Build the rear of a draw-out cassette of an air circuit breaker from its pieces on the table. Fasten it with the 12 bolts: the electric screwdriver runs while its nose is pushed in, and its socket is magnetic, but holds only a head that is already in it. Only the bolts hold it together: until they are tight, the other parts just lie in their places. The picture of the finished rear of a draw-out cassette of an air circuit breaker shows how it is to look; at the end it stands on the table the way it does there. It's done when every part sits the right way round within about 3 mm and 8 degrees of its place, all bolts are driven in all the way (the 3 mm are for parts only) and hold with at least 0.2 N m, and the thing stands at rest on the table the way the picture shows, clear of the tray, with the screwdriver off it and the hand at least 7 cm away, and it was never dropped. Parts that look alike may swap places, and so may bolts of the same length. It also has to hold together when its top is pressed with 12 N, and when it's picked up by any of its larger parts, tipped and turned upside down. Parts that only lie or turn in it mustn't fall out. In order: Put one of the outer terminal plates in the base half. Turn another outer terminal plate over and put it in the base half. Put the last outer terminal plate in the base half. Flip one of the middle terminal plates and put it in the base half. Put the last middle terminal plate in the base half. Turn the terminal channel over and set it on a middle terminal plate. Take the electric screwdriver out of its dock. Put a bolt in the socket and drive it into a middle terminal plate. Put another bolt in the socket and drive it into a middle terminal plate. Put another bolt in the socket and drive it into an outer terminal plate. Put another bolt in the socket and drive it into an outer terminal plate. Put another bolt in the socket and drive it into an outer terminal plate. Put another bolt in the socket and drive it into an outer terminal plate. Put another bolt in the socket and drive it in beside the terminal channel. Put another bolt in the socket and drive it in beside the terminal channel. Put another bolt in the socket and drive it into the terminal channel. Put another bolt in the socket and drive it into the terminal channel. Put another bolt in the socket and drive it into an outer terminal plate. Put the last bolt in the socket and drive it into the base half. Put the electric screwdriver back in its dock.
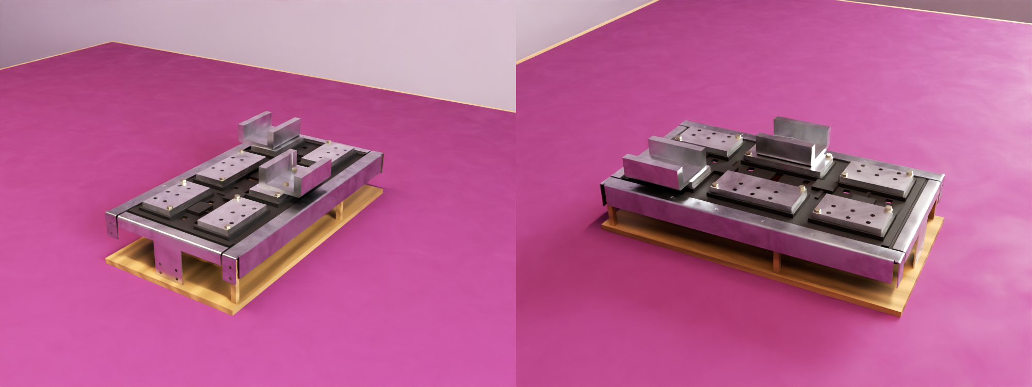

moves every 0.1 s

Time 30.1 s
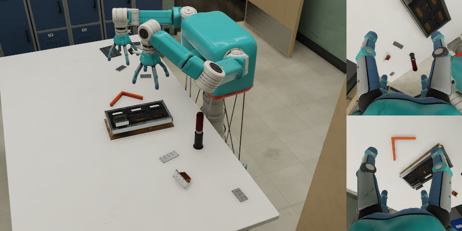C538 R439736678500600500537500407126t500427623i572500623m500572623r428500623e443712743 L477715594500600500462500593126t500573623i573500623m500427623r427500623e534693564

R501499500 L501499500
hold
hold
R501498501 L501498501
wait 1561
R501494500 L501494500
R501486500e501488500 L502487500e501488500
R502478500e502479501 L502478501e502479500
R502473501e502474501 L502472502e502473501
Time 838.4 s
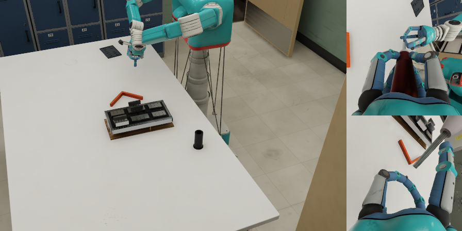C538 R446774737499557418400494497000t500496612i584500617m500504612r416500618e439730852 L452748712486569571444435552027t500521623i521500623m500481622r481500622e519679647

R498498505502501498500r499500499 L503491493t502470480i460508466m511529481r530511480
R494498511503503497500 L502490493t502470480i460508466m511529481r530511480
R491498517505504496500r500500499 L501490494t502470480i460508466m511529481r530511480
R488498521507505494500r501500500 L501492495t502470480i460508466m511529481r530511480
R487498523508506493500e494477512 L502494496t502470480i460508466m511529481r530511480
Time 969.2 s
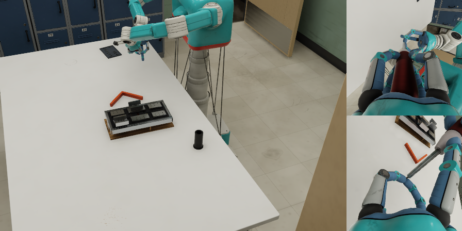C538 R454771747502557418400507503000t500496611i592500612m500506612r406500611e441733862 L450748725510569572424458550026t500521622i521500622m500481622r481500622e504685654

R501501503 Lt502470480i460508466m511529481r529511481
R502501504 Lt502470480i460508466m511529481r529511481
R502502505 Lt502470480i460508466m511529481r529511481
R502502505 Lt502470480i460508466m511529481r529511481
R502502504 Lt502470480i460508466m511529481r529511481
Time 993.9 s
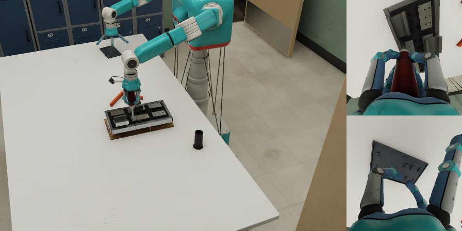C538 R403793819500600500514500401013t500487611i596500609m500513612r404500608e447737876 L453761619498600500428498569026t500521622i520500622m500481622r481500622e517685646

Lt502470480i460508466m511529481r529511481
Lt502470480i460508466m511529481r529511481e502507498
L501504500t502470480i460508466m511529481r529511481
L501505500t502470480i460508466m511529481r529511481
Lt502470480i460508466m511529481r529511481
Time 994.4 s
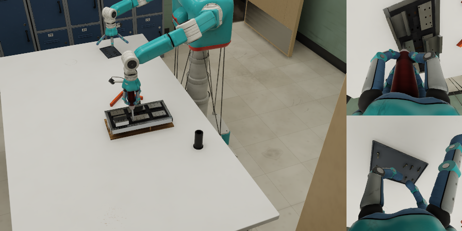C538 R403793819500600500514500401013t500487611i596500609m500513612r404500608e447737876 L453761619498600500428498569026t500521622i520500622m500481622r481500622e517687646

L501504500t502470480i460508466m511529481r529511481
L501505500t502470480i460508466m511529481r529511481
L501505500t502470480i460508466m511529481r529511481
L501506500t502470480i460508466m511529481r529511481
Lt502470480i460508466m511529481r529511481
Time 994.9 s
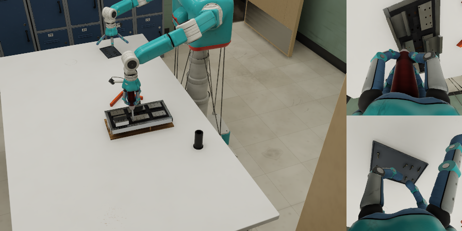C538 R403793819500600500514500401013t500487611i596500609m500513612r404500608e447737876 L453762619498600500427498569026t500521622i520500622m500481622r481500622e517687646

Lt502470480i460508466m511529481r529511481
L501506500t502470480i460508466m511529481r529511481
Lt502470480i460508466m511529481r529511481
Lt502470480i460508466m511529481r529511481
Lt502470480i460508466m511529481r529511481
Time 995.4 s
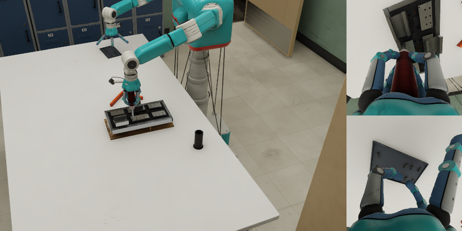C538 R403793819500600500514500401013t500487611i596500609m500513612r404500608e447737876 L453762619498600500427498569026t500521622i520500622m500481622r481500622e517687646

L501506500t502470480i460508466m511529481r529511481
Lt502470480i460508466m511529481r529511481
Lt502470480i460508466m511529481r529511481
L501506500t502470480i460508466m511529481r529511481
Lt502470480i460508466m511529481r529511481
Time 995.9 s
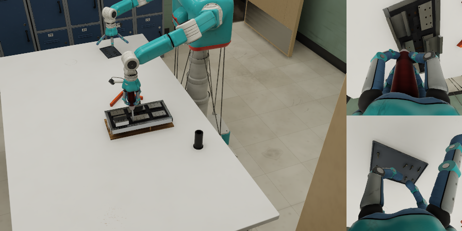C538 R403793819500600500514500401013t500487611i596500609m500513612r404500608e447737876 L453762619498600500427498569026t500521622i520500622m500481622r481500622e517687646

Lt502470480i460508466m511529481r529511481
L501506500t502470480i460508466m511529481r529511481
Lt502470480i460508466m511529481r529511481
L501506500t502470480i460508466m511529481r529511481
Lt502470480i460508466m511529481r529511481
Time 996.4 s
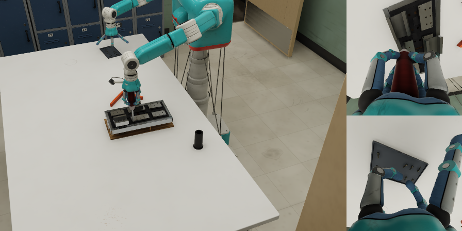C538 R403793819500600500514500401013t500487611i596500609m500513612r404500608e447737876 L453762619498600500427498569026t500521622i520500622m500481622r481500622e517687646

Lt502470480i460508466m511529481r529511481
L501506500t502470480i460508466m511529481r529511481
Lt502470480i460508466m511529481r529511481
Lt502470480i460508466m511529481r529511481
L501506500t502470480i460508466m511529481r529511481
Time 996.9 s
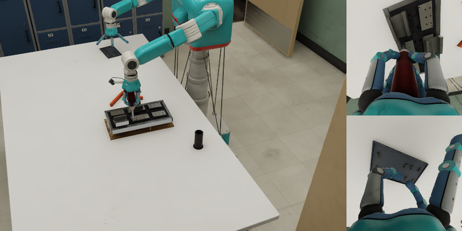C538 R403793819500600500514500401013t500487611i596500609m500513612r404500608e447737876 L453762619498600500427498569026t500521622i520500622m500481622r481500622e517687646

Lt502470480i460508466m511529481r529511481
Lt502470480i460508466m511529481r529511481
L501506500t502470480i460508466m511529481r529511481
Lt502470480i460508466m511529481r529511481
Lt502470480i460508466m511529481r529511481
